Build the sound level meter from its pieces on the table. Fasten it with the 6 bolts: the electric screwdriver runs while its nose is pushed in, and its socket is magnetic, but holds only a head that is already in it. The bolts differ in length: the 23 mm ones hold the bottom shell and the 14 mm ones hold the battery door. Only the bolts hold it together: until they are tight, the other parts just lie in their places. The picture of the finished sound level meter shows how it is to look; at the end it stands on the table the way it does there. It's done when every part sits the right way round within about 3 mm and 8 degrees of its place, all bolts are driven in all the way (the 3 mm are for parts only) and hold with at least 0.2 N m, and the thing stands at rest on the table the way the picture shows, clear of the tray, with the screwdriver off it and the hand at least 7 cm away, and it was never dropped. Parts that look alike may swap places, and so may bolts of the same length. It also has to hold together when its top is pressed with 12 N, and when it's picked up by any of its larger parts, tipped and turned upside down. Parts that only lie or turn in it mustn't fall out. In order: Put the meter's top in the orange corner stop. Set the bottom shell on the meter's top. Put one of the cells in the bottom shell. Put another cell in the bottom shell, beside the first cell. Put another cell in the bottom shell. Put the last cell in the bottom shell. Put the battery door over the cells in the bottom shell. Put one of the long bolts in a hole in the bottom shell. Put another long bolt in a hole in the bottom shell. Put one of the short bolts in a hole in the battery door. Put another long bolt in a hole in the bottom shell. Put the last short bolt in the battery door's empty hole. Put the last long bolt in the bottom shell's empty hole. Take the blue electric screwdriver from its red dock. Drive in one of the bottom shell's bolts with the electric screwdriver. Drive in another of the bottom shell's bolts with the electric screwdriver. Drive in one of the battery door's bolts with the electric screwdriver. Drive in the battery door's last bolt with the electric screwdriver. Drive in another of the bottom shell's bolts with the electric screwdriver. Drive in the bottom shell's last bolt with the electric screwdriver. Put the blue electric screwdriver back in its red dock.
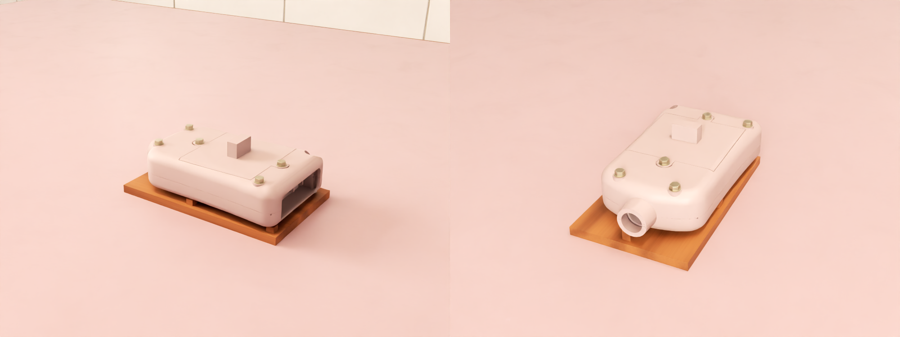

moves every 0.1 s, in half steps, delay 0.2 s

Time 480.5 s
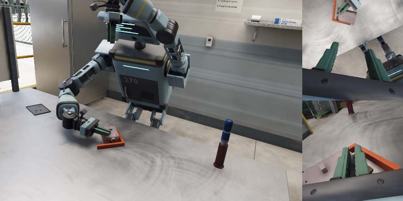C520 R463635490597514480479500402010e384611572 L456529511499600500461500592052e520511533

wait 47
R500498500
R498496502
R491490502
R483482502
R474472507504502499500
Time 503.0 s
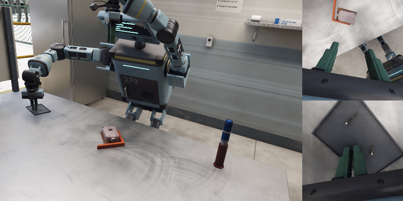C520 R333646563497600509596500527006e347565630 L456529511499600500461500592052e521511533

R525456489498476491500
R539464482495464485500
R552476477494454480500
R557482474494446478500
R561486474493444476500
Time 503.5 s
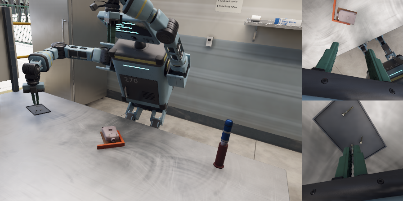C520 R341635559507600505585491552006e347564631 L456529511499600500461500592052e521511533

R563486473491444476500
R561488474489444477500
R561488472485444476500
R561490472483444476500
R561488472480446477500
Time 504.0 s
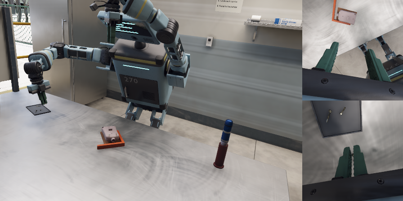C520 R356632553524597505548484586006e347563625 L456529511499600500461500592052e521511533

R561488472478446477500
R561490472478446477500e502496472
R561492472476448476500
R561490472474450478500
R561492472470450477500
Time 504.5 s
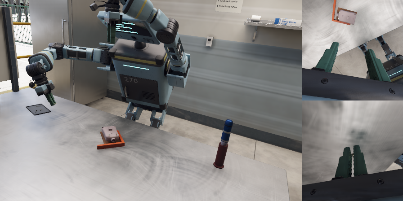C520 R373629545542591504496497600006e347563617 L456529511499600499461500592052e521510533

R561492472468450479500
R561492474466452478500
R561492474464454478500
R561494474464454478500e504508470
R561494472462456477500
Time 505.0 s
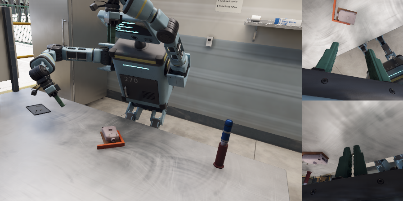C520 R390627538558581503454530584006e348567610 L456529511499600500461500592052e521510532

R559492472460458477500
R557492474458460478500
R559496474455462480500
R559496474455462480500
R561496472456464478500
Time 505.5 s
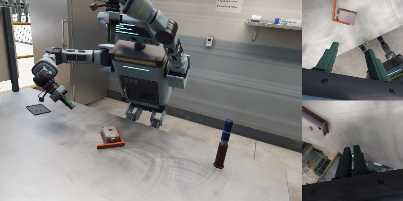C520 R408625529574567501437569537006e350571602 L456529511499600500461500592052e520512533

R559496472454466478500
R559498472451468479500
R559500472449470481500
R559500472447472480500e521534472
R559500474447474478500
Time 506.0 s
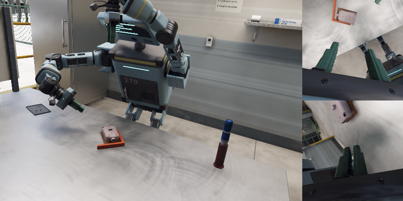C520 R423624523585553501447584488006e354580594 L456529511499600500461500592052e520512533

R559502474445476478500
R558504476445476480500
R559500474445478480500
R559502474445482480500
R559502474443486481500
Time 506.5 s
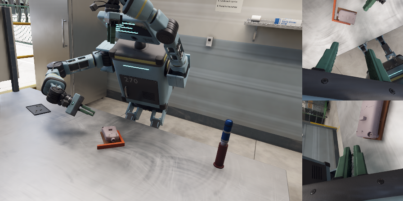C520 R441624515594534500475570433006e362593586 L456529511500600500461500592052e521511533

R559502472441488481500
R557502472443488481500e545548473
R555504473445490480500
R553506475447492482500
R545514481454494484500
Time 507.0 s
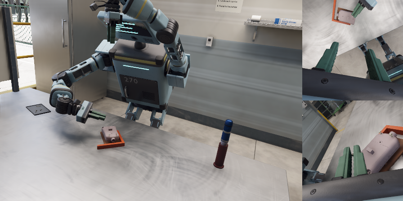C520 R455624508599517499493532406006e373606579 L456529511499600500461500592052e521511533

R534520485466494488500
R521522490479496493500
R509518496
R502510498498500500500
R500504500
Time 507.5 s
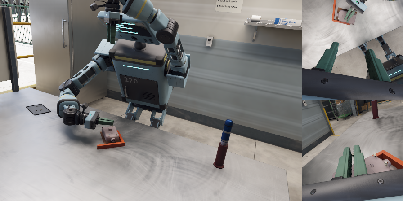C520 R465629504600506500500500400006e384615575 L456529511499600500461500592052e521511533

hold
hold
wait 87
R500500498
R499500494
R500500484
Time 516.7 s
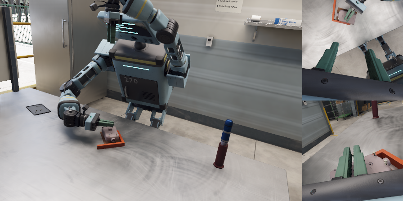C520 R465630503600506500500500400006e384615575 L456529511499600500461500592052e521511533

R501502476
R502504474
R501506478
R500508484
R500512490
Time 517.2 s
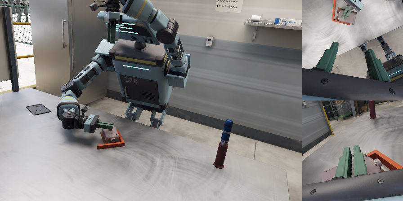C520 R465630498600505501501500400006e388614571 L456529511499600500461500592052e521511533

R501514496
R500512500
R498508500
R500506500
R500506500
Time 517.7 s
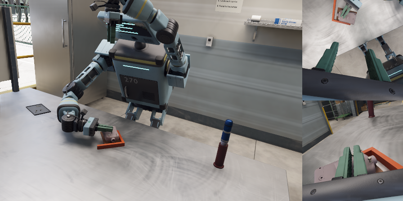C520 R465633497600506500500500400006e391614570 L456529511499600500461500592052e521511533

hold
R500502500
hold
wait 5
R500504500
R500508500
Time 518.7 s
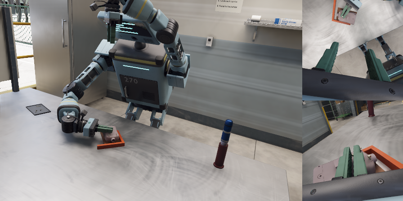C520 R465634497600506500500500400006e391615570 L456529511499600500461500592052e521511533

R500508502
R500506502
hold
R500502500500500500514
R500502500500500500504
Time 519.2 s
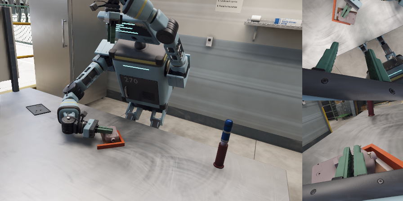C520 R465636497600505500500500400006e391615570 L456529511499600500461500592052e521511533

R500500500
hold
hold
hold
hold
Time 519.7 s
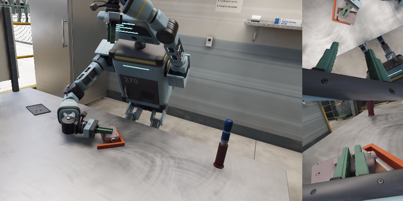C520 R465636497600505500500500400010e392615570 L456529511499600500461500592052e521511533

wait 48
R498498500
R496496501
R490488500
R482480498
R467472499503502503500e468478505
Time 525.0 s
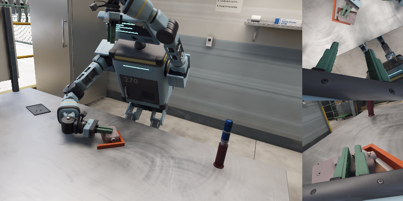C520 R464635497600505500500500400010e391615570 L456529511499600500461500592052e521511533

R454468504511504505500
R437472507523508509500
R422480510534512514500
R407488512545518518500
R401496513551520519504
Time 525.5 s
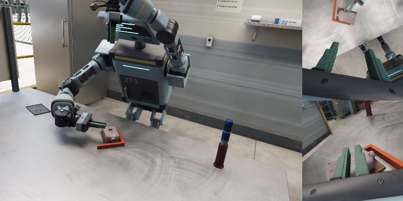C520 R452628498599511497495513401010e378608575 L456529511499600500461500592052e521511533

R400498517553522520500
R404498520553526518500
R407500523553530518500e447444544
R409502523552530515500
R409500525550532515500
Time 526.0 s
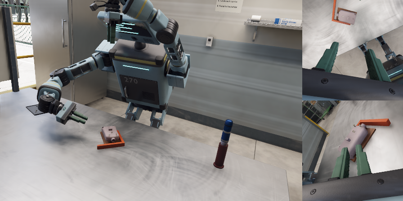C520 R425627502593533486469554421014e362594587 L456529511499600500461500592052e521511533

R412504528550534515500
R416502529548536513505
R422502530549538511503
R426502531547540510500
R430502532545540510500
